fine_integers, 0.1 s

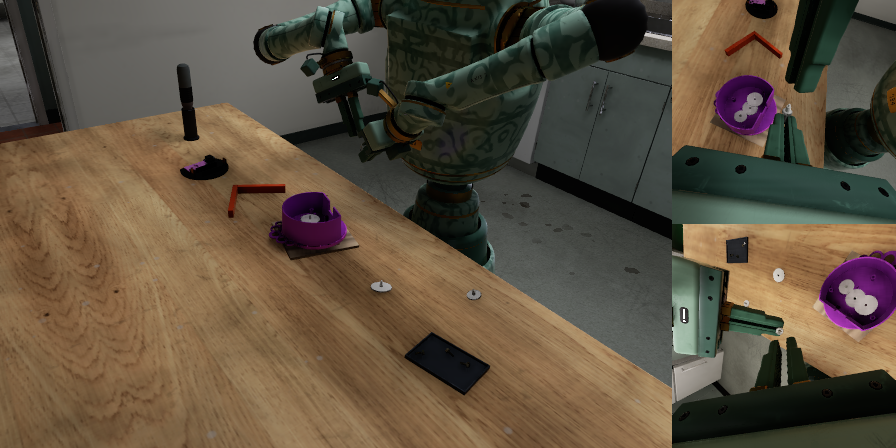R 396 82 244, 0 54 -84, 50 -73 -47, 9. L 401 127 205, 0 -70 -71, -100 0 0, 3. Base. Camera 1037 912 649, -50 -70 -52, -82 57 2
39617,8185,24389,-24966,-6715,-1956,887,40098,12725,20547,17594,-17656,7246,316,0,0,0

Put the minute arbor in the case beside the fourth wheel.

39574,8465,23947,-24969,-6751,-1944,943,40082,12431,20291,17593,-17624,7272,0,-2,-1,-1
